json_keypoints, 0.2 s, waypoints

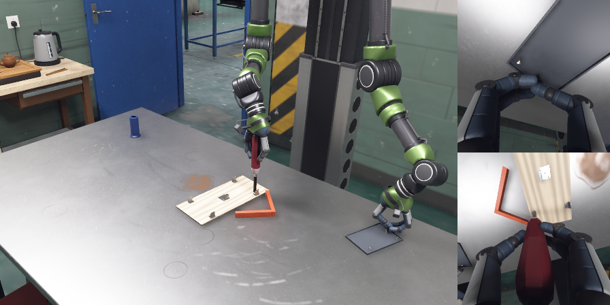R 390 31 166, -1 0 -100, -26 -97 0, 19, tips 0 -18 145, 12 18 146, -12 17 145. L 253 466 13, -5 0 -100, 30 -95 -1, 0, tips 0 4 129, 12 -4 130, -12 -4 130. Base. Camera 1408 800 836, -67 -59 -46, -67 75 2
{"right": {"points": [390.9, 31.2, 286.2, 395.3, 49.6, 166.1, 385.2, 12.1, 166.3], "thumb": [0.0, -18.2, 144.6], "index": [11.5, 18.4, 146.0], "middle": [-11.5, 17.2, 145.4]}, "left": {"points": [259.3, 465.6, 132.6, 256.1, 456.0, 12.6, 250.1, 475.0, 12.9], "thumb": [0.0, 4.0, 128.8], "index": [11.5, -4.0, 130.3], "middle": [-11.5, -4.1, 129.7]}, "base": [0.0, 0.0, 0.000]}

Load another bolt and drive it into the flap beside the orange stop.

{"right": {"points": [390.7, 31.2, 288.6, 393.2, 42.4, 168.6, 387.0, 19.4, 168.7], "thumb": [0.0, 0.3, 137.3], "index": [11.5, 1.3, 138.9], "middle": [-11.5, 3.1, 140.3]}, "left": {"points": [259.4, 465.8, 132.5, 256.2, 456.1, 12.5, 250.1, 475.1, 12.8], "thumb": [0.0, 1.9, 127.6], "index": [11.5, -1.4, 128.8], "middle": [-11.5, -2.0, 128.4]}, "base": [-0.1, -0.2, 0.000]}
